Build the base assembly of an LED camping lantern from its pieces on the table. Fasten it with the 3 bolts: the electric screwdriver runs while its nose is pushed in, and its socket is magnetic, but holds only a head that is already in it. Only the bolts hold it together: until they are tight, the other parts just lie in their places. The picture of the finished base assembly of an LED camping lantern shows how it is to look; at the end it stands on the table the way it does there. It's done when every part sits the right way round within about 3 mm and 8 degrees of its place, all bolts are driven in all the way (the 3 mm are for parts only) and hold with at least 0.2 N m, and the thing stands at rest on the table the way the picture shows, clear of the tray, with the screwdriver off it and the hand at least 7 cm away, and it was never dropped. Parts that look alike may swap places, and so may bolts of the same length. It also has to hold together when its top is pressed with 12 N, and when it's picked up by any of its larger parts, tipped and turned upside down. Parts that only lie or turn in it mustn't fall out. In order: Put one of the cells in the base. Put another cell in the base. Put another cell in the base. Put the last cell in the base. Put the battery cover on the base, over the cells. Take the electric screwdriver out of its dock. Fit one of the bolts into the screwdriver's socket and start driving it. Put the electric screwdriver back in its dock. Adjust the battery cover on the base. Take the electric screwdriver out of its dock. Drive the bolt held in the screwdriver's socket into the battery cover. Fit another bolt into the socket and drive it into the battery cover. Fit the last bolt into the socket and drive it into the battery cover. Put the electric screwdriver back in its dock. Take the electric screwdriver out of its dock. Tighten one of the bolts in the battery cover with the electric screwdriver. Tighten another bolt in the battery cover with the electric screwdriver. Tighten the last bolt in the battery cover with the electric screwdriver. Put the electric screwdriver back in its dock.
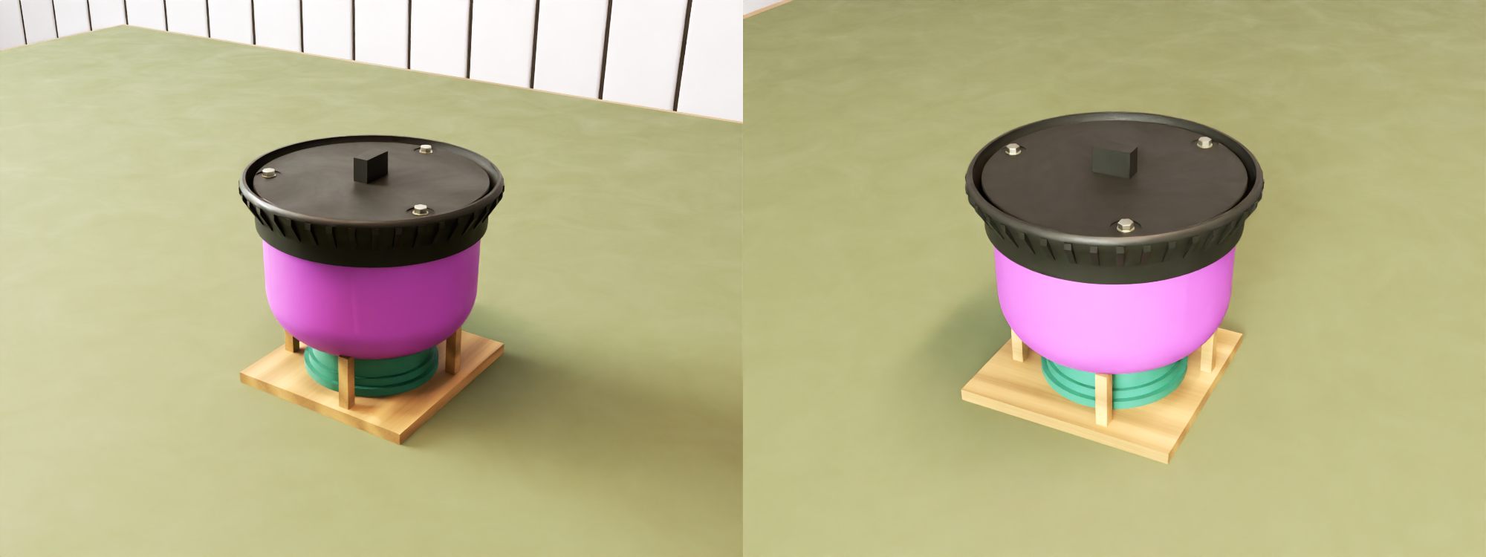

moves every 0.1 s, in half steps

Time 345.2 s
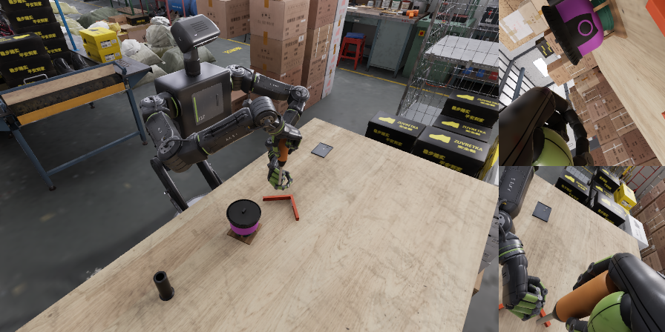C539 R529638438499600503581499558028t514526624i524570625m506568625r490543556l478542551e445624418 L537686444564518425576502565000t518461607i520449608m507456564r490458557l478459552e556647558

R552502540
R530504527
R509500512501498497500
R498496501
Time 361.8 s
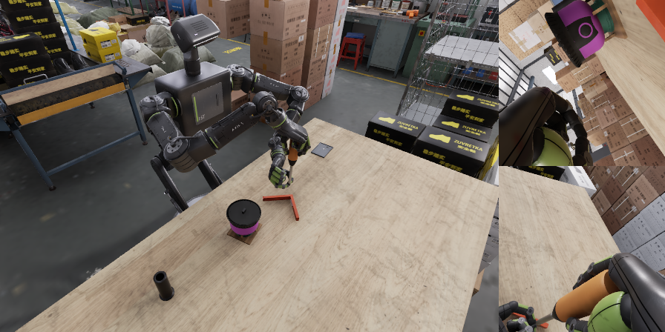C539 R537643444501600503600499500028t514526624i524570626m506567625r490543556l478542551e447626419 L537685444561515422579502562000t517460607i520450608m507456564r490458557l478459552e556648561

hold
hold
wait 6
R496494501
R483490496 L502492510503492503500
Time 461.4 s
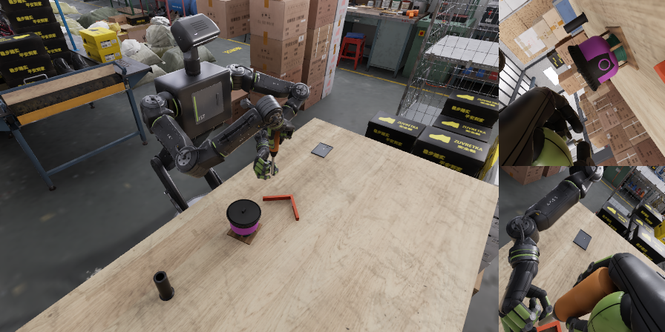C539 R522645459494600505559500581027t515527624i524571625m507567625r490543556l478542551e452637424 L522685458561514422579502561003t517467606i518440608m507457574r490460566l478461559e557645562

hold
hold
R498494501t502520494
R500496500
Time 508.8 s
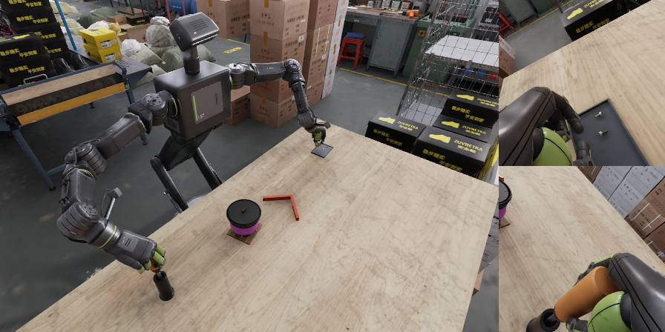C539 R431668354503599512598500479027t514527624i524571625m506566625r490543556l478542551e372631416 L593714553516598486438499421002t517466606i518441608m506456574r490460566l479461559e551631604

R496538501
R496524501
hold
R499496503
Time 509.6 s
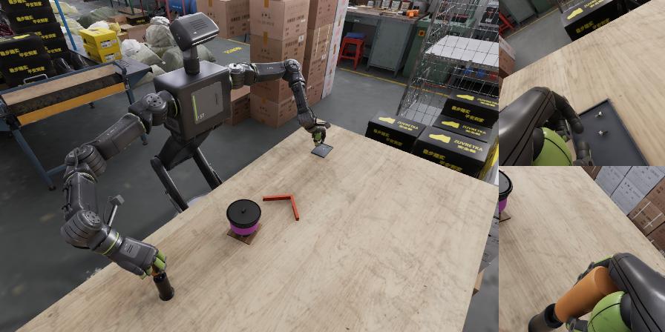C539 R430674354503599512598499479027t514527624i524571625m506566625r490543556l478542551e371632417 L593714553516598486438499421002t517466606i518441608m506456574r490460566l479461559e551631604

R501496502
R501498502
hold
R500498504t503520494
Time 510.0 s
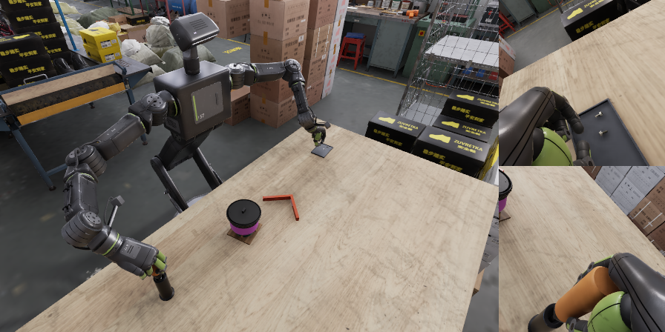C539 R430675353503599512598499479027t514527624i524571625m506566625r490543556l478542551e372632417 L593714553516598486438499421002t517466606i518441608m506456574r490460566l479461559e551631604

R500500504
R499500503
R499500503
hold
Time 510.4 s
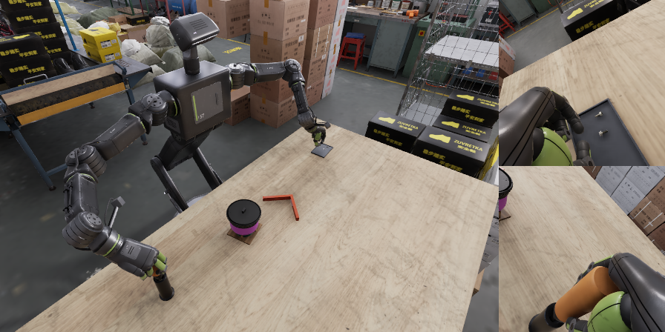C539 R430676354503599512598499479027t515527624i524571625m506566625r490543556l478542551e371633417 L593714553516598486438499421002t517466606i518441608m506456574r490460566l479461559e551631604

R501498502
hold
R499498503
R499498503
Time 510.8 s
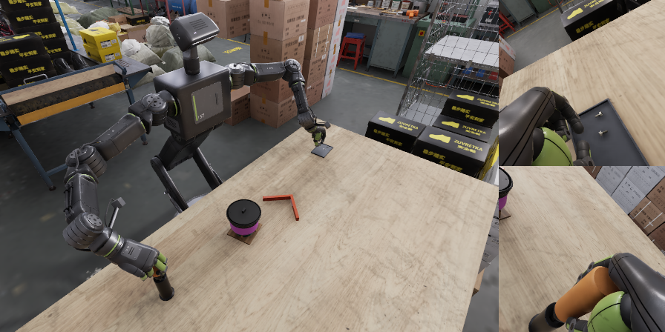C539 R430677354503599512598499479027t515527624i524571625m506566625r490543556l478542551e372633417 L593714553516598486438499421002t517466606i518441608m506456574r490460566l479461559e551631604

R499498503
R501498504
hold
R501498502
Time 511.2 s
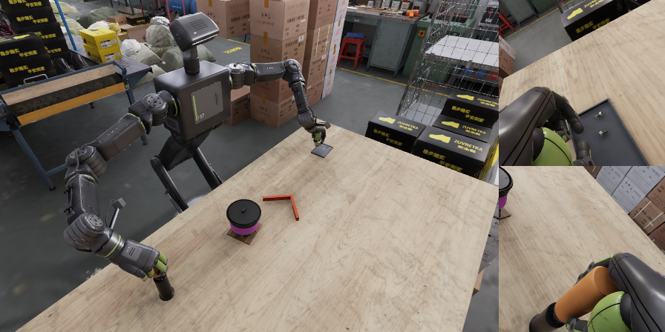C539 R430677354503599512598499479027t515527624i524571625m506566625r490543556l478542551e372633417 L593714553516598486438499421002t517466606i518441608m506456574r490460566l479461559e551631604

R499498503
R499498503
R499498503
R500500504
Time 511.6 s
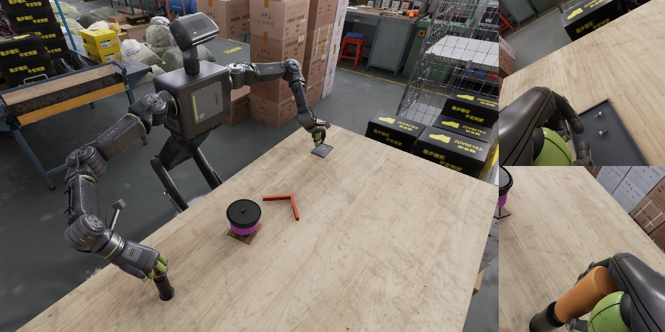C539 R430678354503599512598499479027t515527624i524571625m506566625r490543556l478542551e372633417 L593714553516598486438499421002t517466606i518441608m506456574r490460566l479461559e551631604

R500500504
hold
R501498502
R501500502
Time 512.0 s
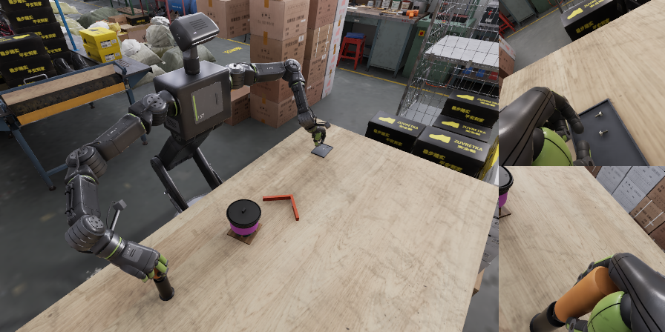C539 R430679354503599512598499479027t515527624i524571625m506566625r490543556l478542551e371633417 L593714553516598486438499421002t517466606i518441608m506456574r490460566l479461559e551631604

hold
R499498503
R499494503
hold
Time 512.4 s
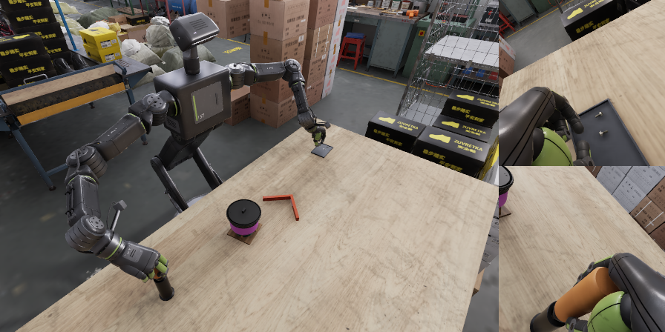C539 R430679354503599512598499479027t515527624i524571625m506566625r490543556l478542551e372633417 L593714553516598486438499421002t517466606i518441608m506456574r490460566l479461559e551631604

hold
hold
hold
hold
hold
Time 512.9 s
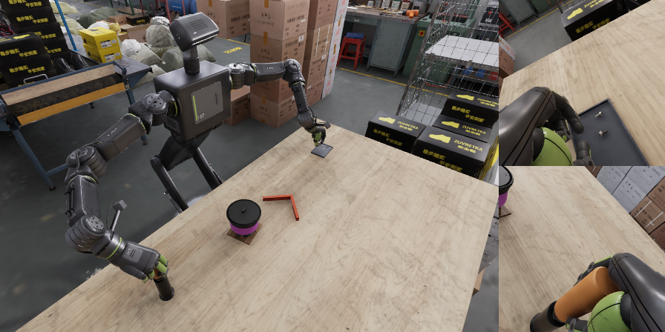C539 R430679354503599512598499479027t515527624i524571625m506566625r490543556l478542551e372633417 L593714553516598486438499421002t517466606i518441608m506456574r490460566l479461559e551631604

hold
hold
hold
hold
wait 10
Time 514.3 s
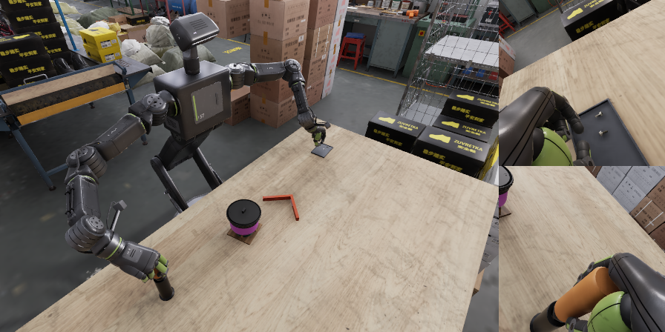C539 R430679354503599512598499479027t515527624i524571625m506566625r490543556l478542551e372633417 L593714553516598486438499421002t517466606i518441608m506456574r490460566l479461559e551631604

hold
hold
hold
hold
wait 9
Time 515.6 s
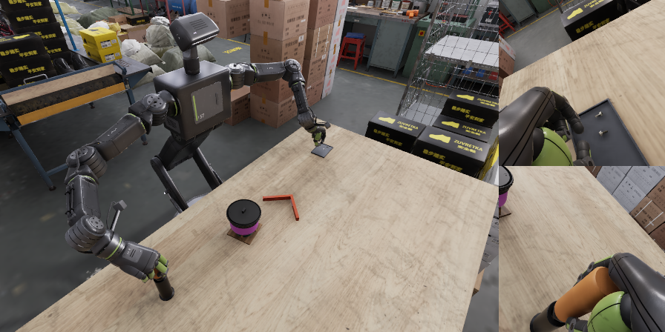C539 R430679354503599512598499479026t515527624i524571625m506566625r490543556l478542551e372633417 L593714553516598486438499421002t517466606i518441608m506456574r490460566l479461559e551631604

Rm500495499
Rt502520494
hold
hold
Rm500494498
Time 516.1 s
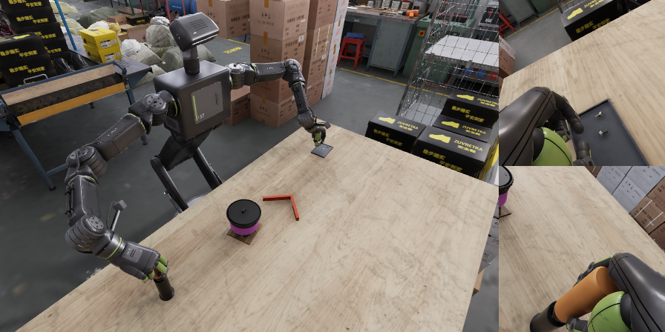C539 R430679354503599512598499479027t514527624i524571625m506566625r490543556l478542551e372633417 L593714553516598486438499421002t517466606i518441608m506456574r490460566l479461559e551631604

hold
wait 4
Rt503520494
hold
R501496502
